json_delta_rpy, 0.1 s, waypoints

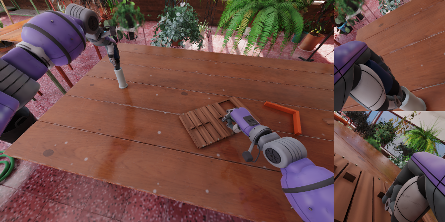R 551 -148 27, 48 27 -84, 73 42 54, 0, tips 21 44 81, 17 48 125, 7 44 75, -10 40 66. L 695 385 145, -3 -5 -100, -97 -26 4, 26, tips 17 -27 124, 20 -68 125, 3 -68 124, -13 -65 122. Base. Head 13 50. Camera 181 17 475, 63 14 -77, 22 -97 0

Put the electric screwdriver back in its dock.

{"right": {"position": {"x": -0.4, "y": 0.2, "z": -0.8}, "thumb": {"thumb_x": 0.0, "thumb_y": 0.2, "thumb_z": 0.1}, "index": {"index_x": 0.0, "index_y": -0.3, "index_z": 0.0}, "middle": {"middle_x": 0.0, "middle_y": 0.0, "middle_z": -0.8}, "ring": {"ring_x": 0.0, "ring_y": 0.0, "ring_z": 0.1}}, "left": {"position": {"x": -0.3, "y": 0.0, "z": 1.0}, "rotation": {"roll": 0.5, "pitch": 0.1, "yaw": 0.0}, "thumb": {"thumb_x": 0.0, "thumb_y": 0.9, "thumb_z": 0.0}, "index": {"index_x": -0.2, "index_y": -0.9, "index_z": -0.1}, "middle": {"middle_x": -0.1, "middle_y": -0.9, "middle_z": -0.1}}, "base": {"forward": 0.0, "left": 0.3, "turn_left": 0.0}, "head": {"pan": -0.2, "tilt": 0.0}}
